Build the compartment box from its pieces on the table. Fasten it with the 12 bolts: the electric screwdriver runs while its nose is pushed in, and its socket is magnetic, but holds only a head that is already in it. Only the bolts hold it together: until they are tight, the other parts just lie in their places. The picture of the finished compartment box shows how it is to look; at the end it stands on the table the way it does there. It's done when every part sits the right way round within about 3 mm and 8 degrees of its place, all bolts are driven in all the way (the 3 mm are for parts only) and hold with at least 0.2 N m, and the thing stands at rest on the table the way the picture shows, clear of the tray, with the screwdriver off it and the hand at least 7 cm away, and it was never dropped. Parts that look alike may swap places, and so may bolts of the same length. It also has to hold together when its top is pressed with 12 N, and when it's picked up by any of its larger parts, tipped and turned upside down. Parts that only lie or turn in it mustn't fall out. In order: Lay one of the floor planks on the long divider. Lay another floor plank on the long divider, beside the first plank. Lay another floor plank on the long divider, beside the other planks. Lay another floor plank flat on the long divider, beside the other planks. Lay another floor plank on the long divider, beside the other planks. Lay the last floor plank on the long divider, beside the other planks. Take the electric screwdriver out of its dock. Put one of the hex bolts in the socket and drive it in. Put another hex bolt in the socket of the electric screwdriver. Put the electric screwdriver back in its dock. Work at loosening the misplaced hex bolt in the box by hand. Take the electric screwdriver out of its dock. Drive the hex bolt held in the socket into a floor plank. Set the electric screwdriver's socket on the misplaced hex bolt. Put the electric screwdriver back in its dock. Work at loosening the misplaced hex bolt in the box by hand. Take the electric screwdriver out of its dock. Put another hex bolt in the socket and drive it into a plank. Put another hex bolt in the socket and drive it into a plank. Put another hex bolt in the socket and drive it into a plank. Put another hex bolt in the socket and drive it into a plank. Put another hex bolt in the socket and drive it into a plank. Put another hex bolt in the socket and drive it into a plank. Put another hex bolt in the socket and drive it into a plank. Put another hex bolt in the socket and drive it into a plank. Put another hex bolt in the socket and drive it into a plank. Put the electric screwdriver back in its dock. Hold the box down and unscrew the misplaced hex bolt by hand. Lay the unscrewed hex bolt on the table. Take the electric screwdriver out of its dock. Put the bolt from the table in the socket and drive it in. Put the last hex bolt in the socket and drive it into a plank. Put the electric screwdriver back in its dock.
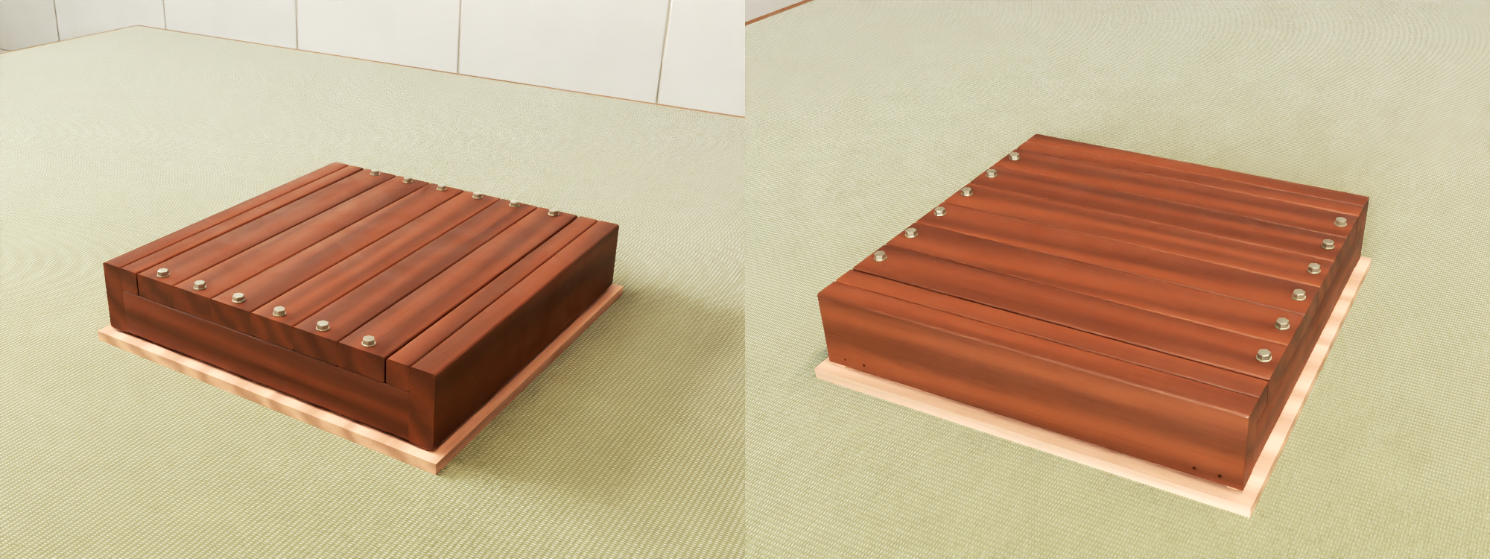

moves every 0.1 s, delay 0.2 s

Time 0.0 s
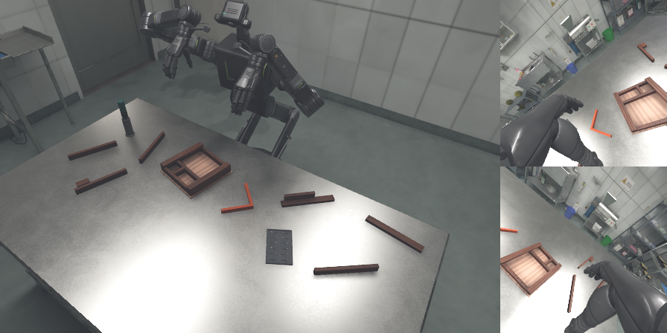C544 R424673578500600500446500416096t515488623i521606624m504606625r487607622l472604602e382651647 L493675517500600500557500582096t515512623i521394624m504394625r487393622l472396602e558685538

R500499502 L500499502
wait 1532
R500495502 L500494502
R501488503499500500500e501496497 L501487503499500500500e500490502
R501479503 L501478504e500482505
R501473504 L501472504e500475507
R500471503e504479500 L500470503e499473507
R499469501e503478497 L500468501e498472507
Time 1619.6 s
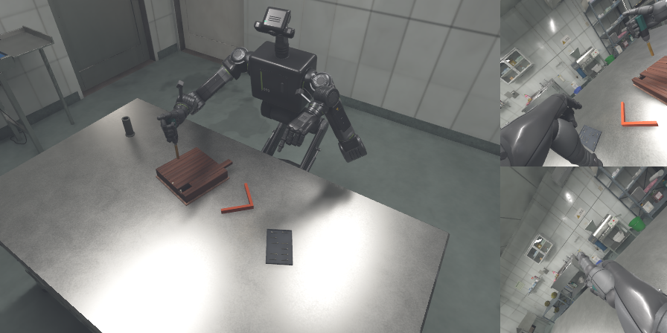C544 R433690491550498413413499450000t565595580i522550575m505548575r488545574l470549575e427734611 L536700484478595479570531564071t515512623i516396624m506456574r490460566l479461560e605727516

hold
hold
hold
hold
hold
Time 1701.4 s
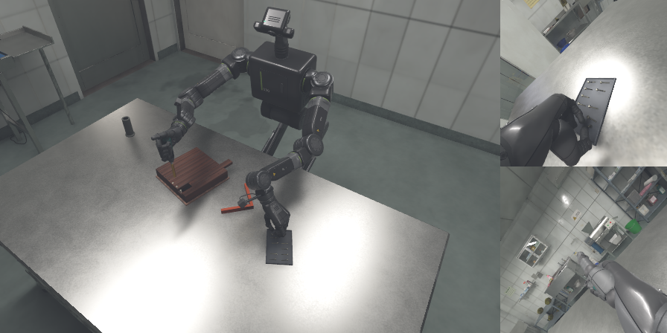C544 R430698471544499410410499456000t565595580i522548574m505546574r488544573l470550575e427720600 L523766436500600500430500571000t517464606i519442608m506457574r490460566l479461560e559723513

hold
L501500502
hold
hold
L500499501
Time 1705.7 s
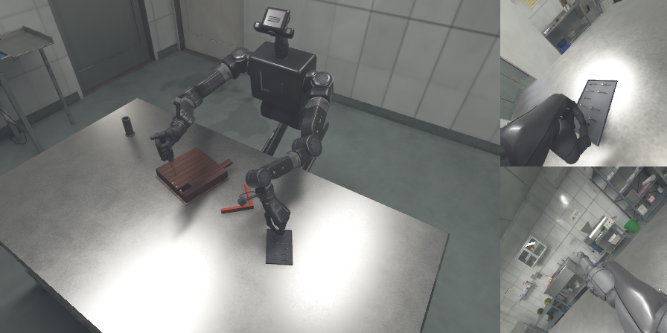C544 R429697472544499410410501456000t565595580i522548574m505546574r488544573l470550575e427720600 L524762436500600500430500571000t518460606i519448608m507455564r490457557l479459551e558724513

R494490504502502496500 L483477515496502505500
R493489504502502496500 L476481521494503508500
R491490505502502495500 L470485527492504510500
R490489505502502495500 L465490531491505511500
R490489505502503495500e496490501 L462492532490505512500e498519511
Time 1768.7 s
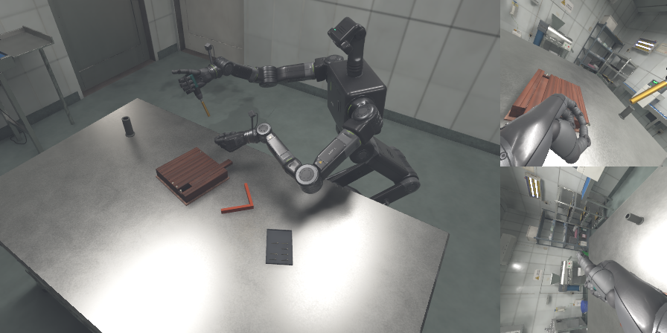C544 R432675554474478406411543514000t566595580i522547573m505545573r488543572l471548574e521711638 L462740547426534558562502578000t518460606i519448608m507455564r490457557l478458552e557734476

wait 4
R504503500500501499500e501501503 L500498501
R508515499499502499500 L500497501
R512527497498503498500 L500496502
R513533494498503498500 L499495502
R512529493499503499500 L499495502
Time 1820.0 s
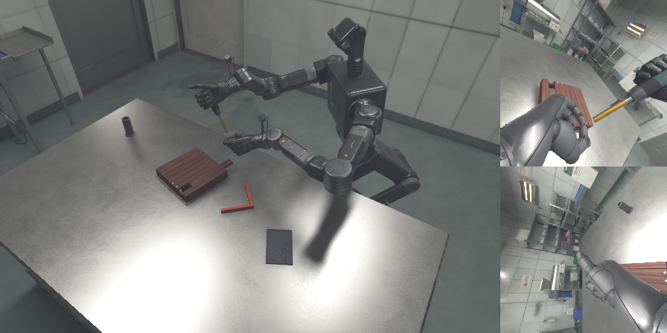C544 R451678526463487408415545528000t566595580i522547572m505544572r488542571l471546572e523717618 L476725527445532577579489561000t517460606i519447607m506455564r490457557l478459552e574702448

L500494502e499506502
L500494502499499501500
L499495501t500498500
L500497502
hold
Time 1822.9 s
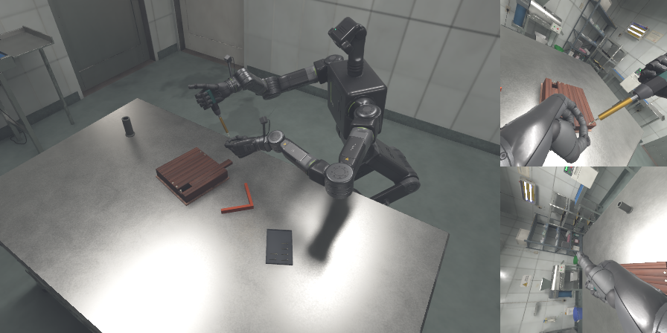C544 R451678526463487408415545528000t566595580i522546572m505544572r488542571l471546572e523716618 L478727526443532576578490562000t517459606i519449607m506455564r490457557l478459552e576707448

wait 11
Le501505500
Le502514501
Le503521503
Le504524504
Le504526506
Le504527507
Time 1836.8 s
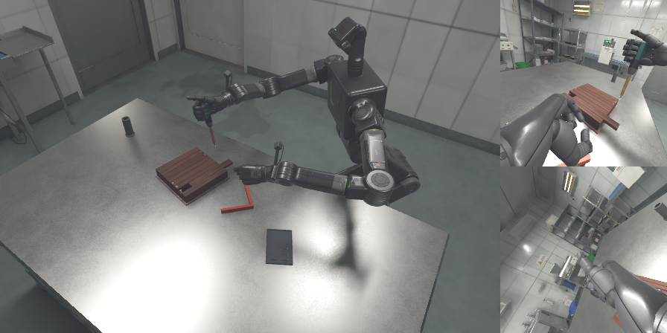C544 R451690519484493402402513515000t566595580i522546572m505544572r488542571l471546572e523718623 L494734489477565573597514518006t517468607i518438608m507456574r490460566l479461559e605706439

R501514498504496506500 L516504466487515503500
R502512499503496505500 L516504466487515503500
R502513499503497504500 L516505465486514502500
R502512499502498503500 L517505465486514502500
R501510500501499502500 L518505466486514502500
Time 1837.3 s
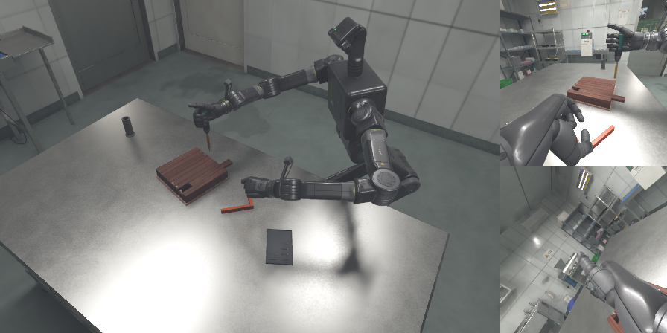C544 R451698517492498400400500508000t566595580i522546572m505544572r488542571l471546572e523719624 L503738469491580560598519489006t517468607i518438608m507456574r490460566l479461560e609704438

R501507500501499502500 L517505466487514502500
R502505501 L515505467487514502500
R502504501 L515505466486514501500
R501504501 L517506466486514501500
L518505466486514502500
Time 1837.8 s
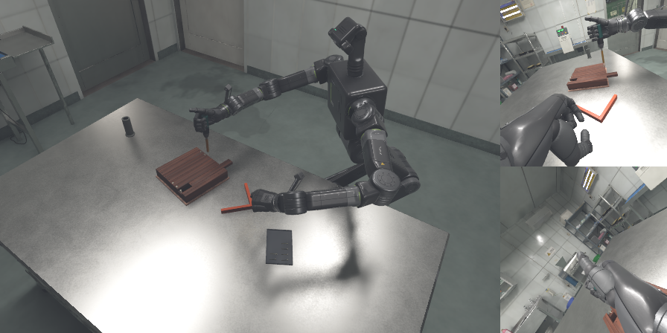C544 R451704516494499400400495506000t566595580i522546572m505544572r488542571l471546572e524721624 L511742450501592540591516462006t517468607i518438608m507456574r490460566l479461560e608704438

R501500501 L518505466486514502500
L517505467487514502500
L517507467487514502500e493498501
L517509469487514501500
L516510472488512501500
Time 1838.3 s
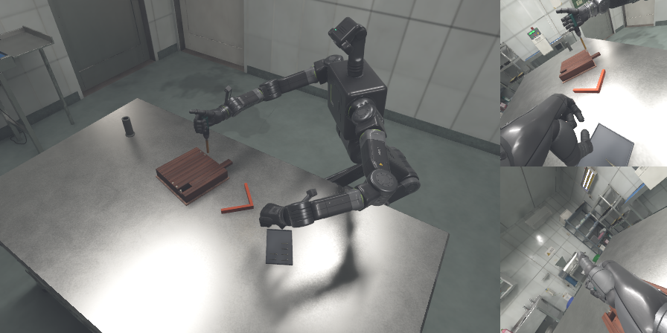C544 R451705516494499400400496506000t566595580i522546572m505544572r488542571l471546572e525722624 L521746430505599514576506435006t517468607i518438608m507456574r490460566l479461560e606705438

L514516478491509501500
L510520483493506501500
L507523490495504501500
L503522496
L502519499499501500500
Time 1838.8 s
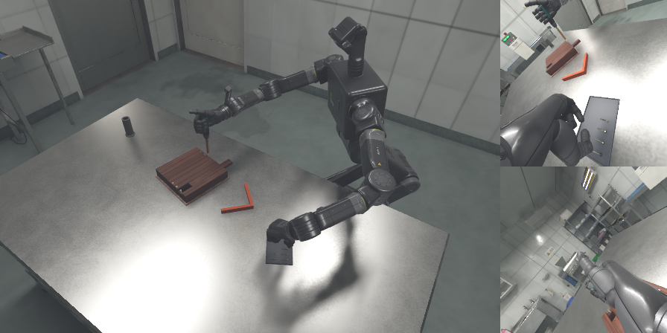C544 R451705516494499400400496506000t566595580i522546572m505544572r488542571l471546572e525722624 L527754417504600497564495423006t517468607i518438608m507456574r490460566l479461560e604705439

L501514501
L501508502
L500502502
hold
L501498501
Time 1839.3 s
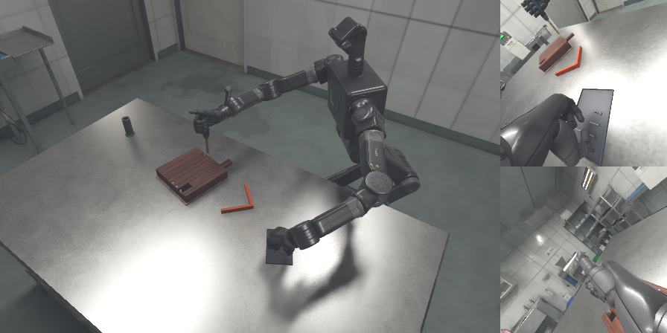C544 R451705516494499400400496506000t566595580i522546572m505544572r488542571l471546572e525722624 L528763416504600495563494422006t517468607i518438608m507456574r490460566l479461560e604707439

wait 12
R501499501
R501501500
R501502500
R501502501
hold
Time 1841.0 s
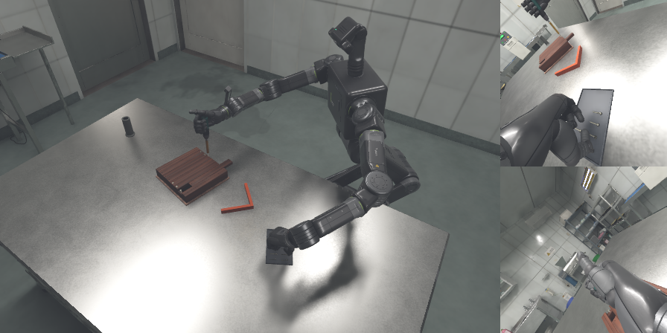C544 R451706516494499400400496506000t566595580i522546572m505544572r488542571l471546572e525722623 L528763416504600495563494422006t517468607i518438608m507456574r490460566l479461560e603707439

hold
hold
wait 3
R501499501
R501501501
hold
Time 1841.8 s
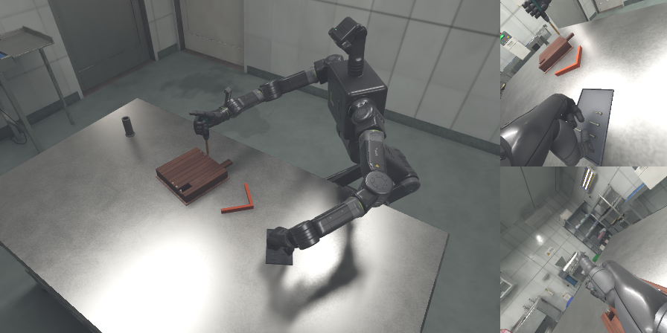C544 R451707516494499400400496506000t566595580i522546572m505544572r488542571l471546572e525723623 L528763416504600495563494422006t517468607i518438608m507456574r490460566l479461560e603707439

hold
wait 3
R501499501
hold
hold
hold
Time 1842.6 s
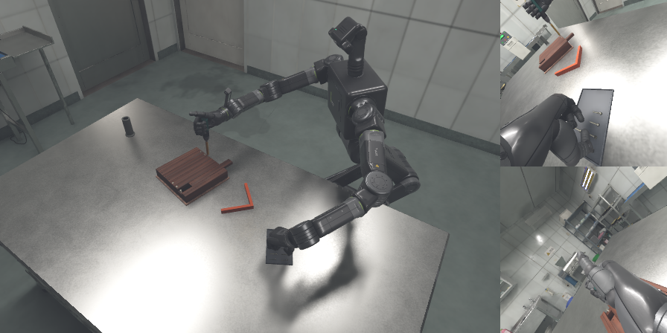C544 R451708516494499400400496506000t566595580i522546572m505544572r488542571l471546572e525723623 L528763416504600495563494422006t517468607i518438608m507456574r490460566l479461560e603707439

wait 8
R502499501
R502501501
R502503501
R501503502
R501502502
R501501501
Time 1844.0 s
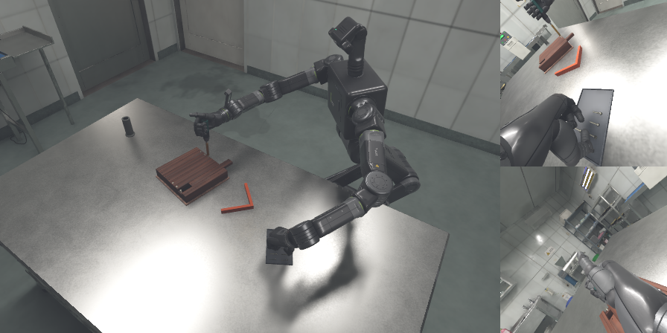C544 R451709516494499400400496506000t566595580i522546572m505544572r488542571l471546572e526724623 L528763416504600495563494422006t517468607i518438608m507456574r490460566l479461560e603707439

R501501501
R501501501
hold
R501499500
hold
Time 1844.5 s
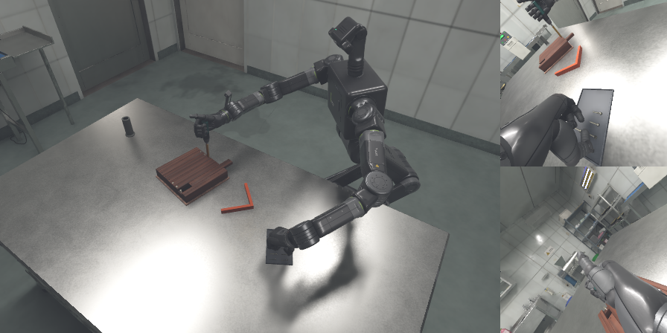C544 R451711516494499400400496506000t566595580i522546572m505544572r488542571l471546572e526725623 L528763416504600495563494422006t517468607i518438608m507456574r490460566l479461560e603707439

R501499501
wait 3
R501500501
R501502501
R501504500
R501505500
R501505501
hold
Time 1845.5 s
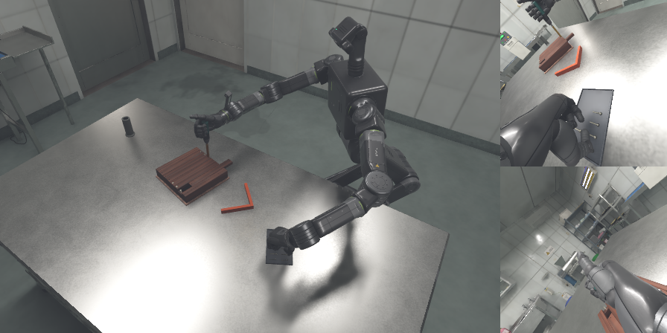C544 R451711516494500400400495506000t566595580i522546572m505544572r488542571l471546572e526725622 L528763416504600495563494422006t517468607i518438608m507456574r490460566l479461560e603707439

hold
R500503501
hold
hold
R500504502
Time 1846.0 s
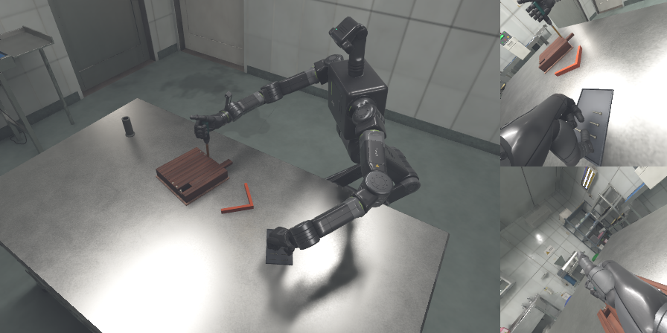C544 R451712515494501400400495506000t566595580i522546572m505544572r488542571l471546572e526725622 L528763416504600495563494422006t517468607i518438608m507456574r490460566l479461560e603708439

R500505502
hold
R501505501
R501506501
hold
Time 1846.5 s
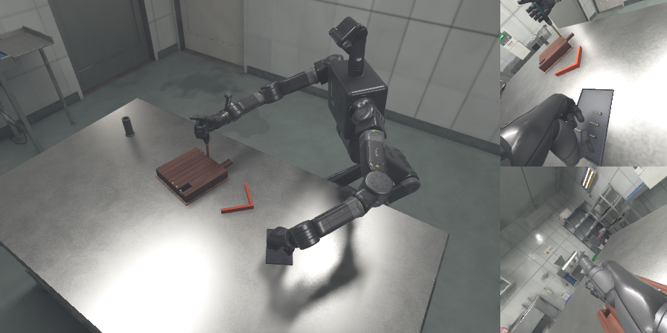C544 R451712515494501400400495506000t566595580i522546572m505544572r488542571l471546572e526725622 L528763416504600495563494422006t517468607i518438608m507456574r490460566l479461560e603708439

hold
R500505502
R500506502
hold
hold
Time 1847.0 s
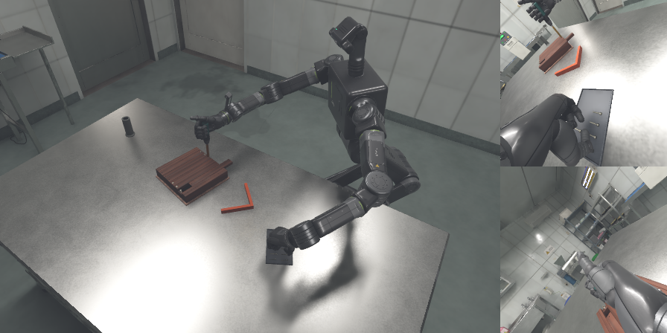C544 R451712515494501400400495506000t566595580i522546572m505544572r488542571l471546572e526725622 L528763416504600495563494422006t517468607i518438608m507456574r490460566l479461560e603708439

R500506501
R500507501
hold
hold
hold
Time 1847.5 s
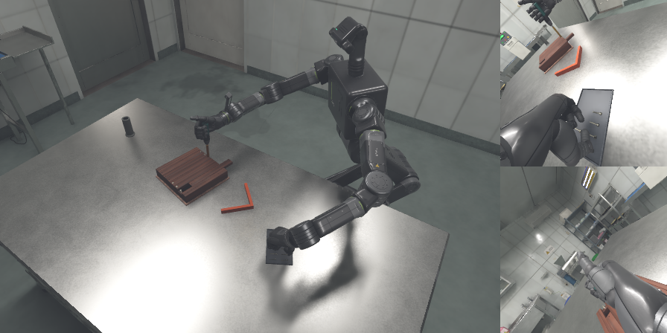C544 R451713515494501400400495506000t566595580i522546572m505544572r488542571l471546572e526725622 L528763416504600495563494422006t517468607i518438608m507456574r490460566l479461560e603708439

hold
hold
hold
R500507502
hold
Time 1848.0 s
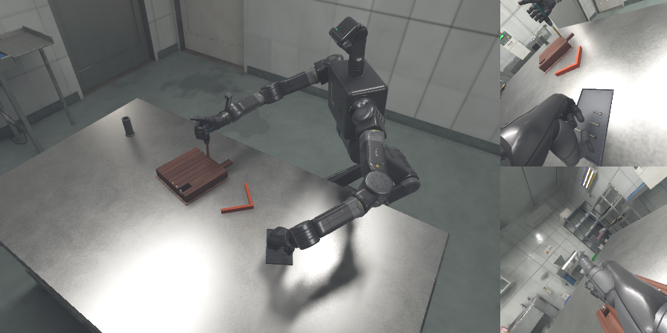C544 R451713515494501400400495506000t566595580i522546572m505544572r488542571l471546572e526725622 L528763416504600495563494422006t517468607i518438608m507456574r490460566l479461560e603708439

hold
hold
hold
R500507502
hold
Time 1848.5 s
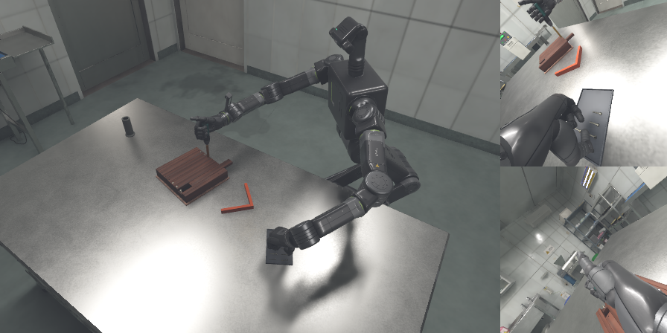C544 R451713515494501400400495506000t566595580i522546572m505544572r488542571l471546572e526725622 L528763416504600495563494422006t517468607i518438608m507456574r490460566l479461560e603708439

hold
hold
R499507502
hold
hold
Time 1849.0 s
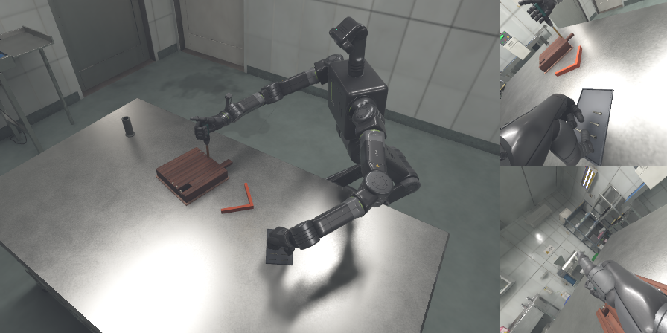C544 R451713515494501400400495506000t566595580i522546572m505544572r488542571l471546572e526726622 L528763416504600495563494422006t517468607i518438608m507456574r490460566l479461560e603708439

hold
R500507502
hold
hold
hold
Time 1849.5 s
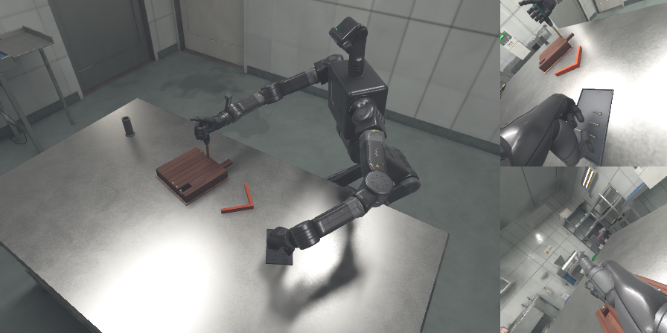C544 R451713515494501400400495506000t566595580i522546572m505544572r488542571l471546572e526726622 L528763416504600495563494422006t517468607i518438608m507456574r490460566l479461560e603708439

R500507502
hold
hold
hold
R500507502
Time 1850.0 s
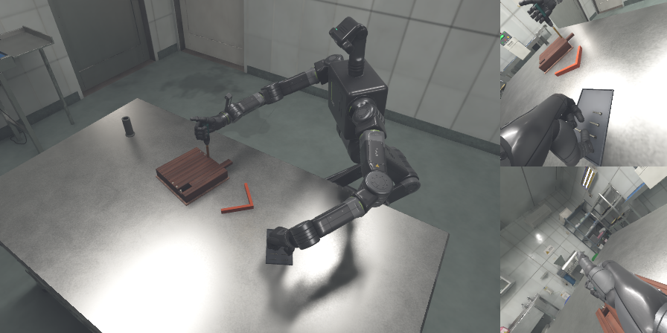C544 R451714515494501400400495506000t566595580i522546572m505544572r488542571l471546572e526726622 L528763416504600495563494422006t517468607i518438608m507456574r490460566l479461560e603708439

hold
hold
hold
R499508502i501500497
Rr500500497
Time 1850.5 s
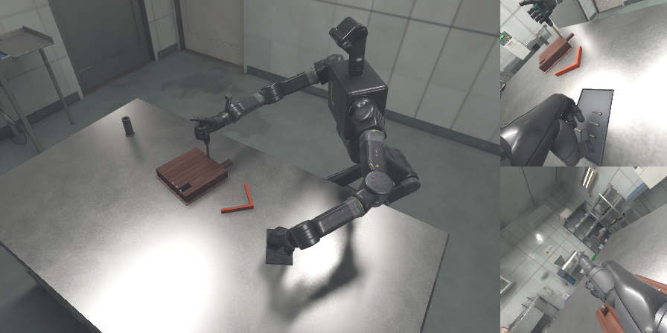C544 R451714515495501400400495505000t566595580i522546572m505544572r488542571l471546572e526726622 L528763416504600495563494422006t517468607i518438608m507456574r490460566l479461560e603708439

hold
R500507502i500500497
hold
hold
hold
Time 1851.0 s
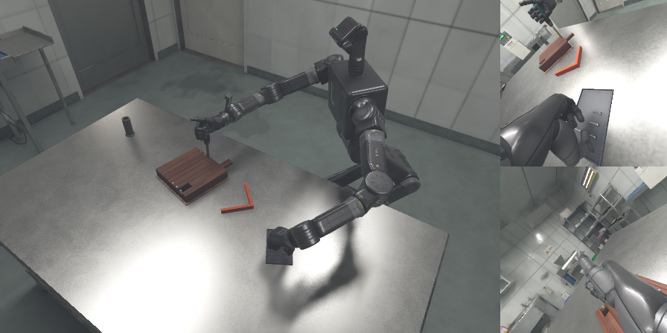C544 R451714515494501400400495506000t566594580i523546572m505544572r489542571l471546572e526726622 L528763416504600495563494423006t517468607i518438608m507456574r490460566l479461560e603708439

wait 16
L504501505500501500500
L507505509
L507508508500501500500
L503508504
L501507502
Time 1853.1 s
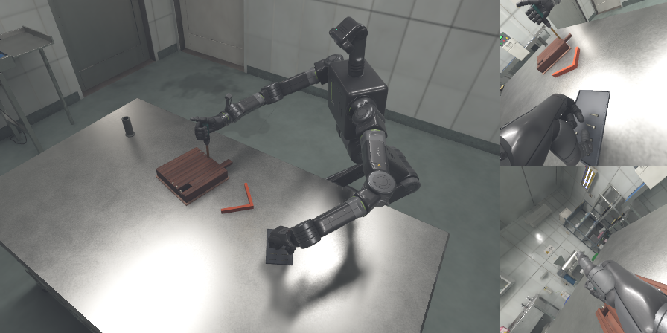C544 R451714515494501400400495506000t566594580i522546572m505544572r489542571l471546572e526726622 L530764418504600495562494422006t517468607i518438608m507456574r490460566l479461560e605707439

L500507501
L500504501
L500502501
L501501501
hold
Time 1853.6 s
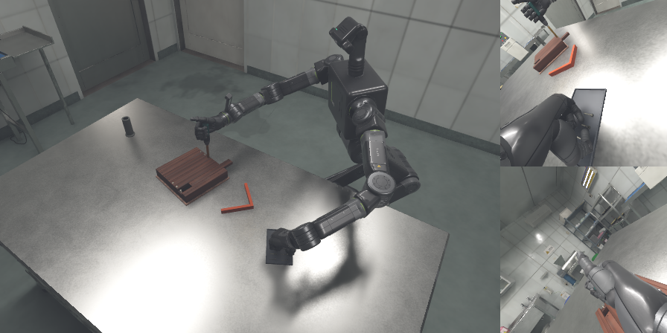C544 R451714515494501400400495506000t566594580i522546572m505544572r489542571l471546572e526726622 L530768418504600495562494422006t517468607i518438608m507456574r490460566l479461560e606708439

hold
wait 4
Lt500497500i500504500
Lt500495500i501505500
Li501505500
Li501505500
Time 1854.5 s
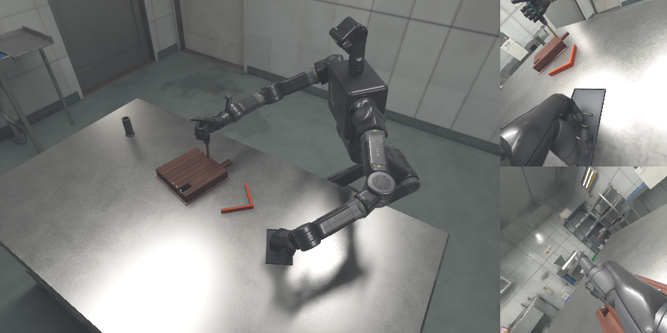C544 R451714515494501400400495506000t566594580i522546572m505544572r489542571l471546572e526726622 L530768418504600496562494422005t517467607i518439608m507456574r490460566l479461560e606708439

Li500505500
Lt500499500i500505500
Lt500498500
Lt500496500
Lt500495500
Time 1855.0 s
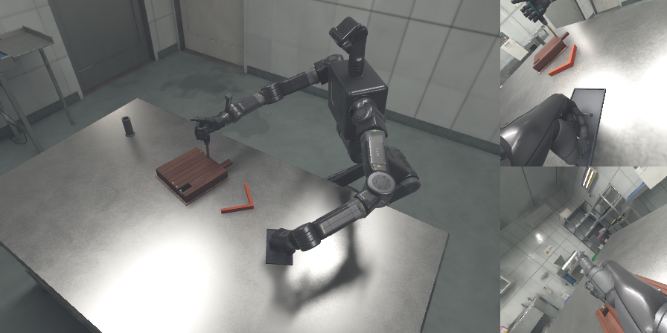C544 R451714515494501400400495506000t566594580i522546572m505544572r489542571l471546572e526726622 L530768418504600495562494422000t517462607i519448608m507456574r490460566l479461560e606708439

Lt500499499i500502499
L500500501t501497497i501505497m500500498r500500498l500500498
R499508501 Lt501495495i502507495m500500497r500500497
L500499501t501495496i501506496m500500497r500500497l501500497
L500496501t500496497i500505497m500500497r500500497
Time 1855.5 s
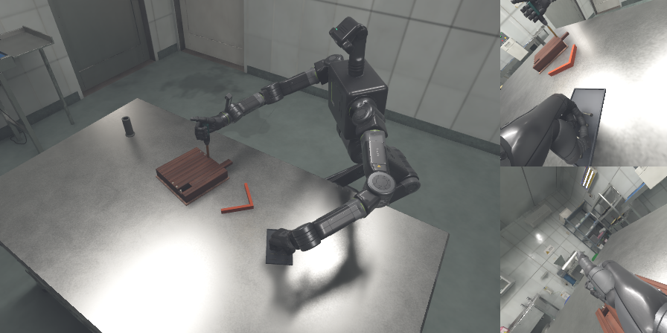C544 R451714515494501400400495506000t566594580i522546572m505544572r489542571l471546572e526726622 L530768418504600495562494422000t518461607i519448608m507456573r490460565l479461558e606708439

L500493501t500496499m500500497r500500497l501500498
L500491500i501504498m500500497r500500497l500500498
L501491500m500500497r500500497l500500498
Lt501497498m500500497r500499497l500500498
Lm500500497l500499498
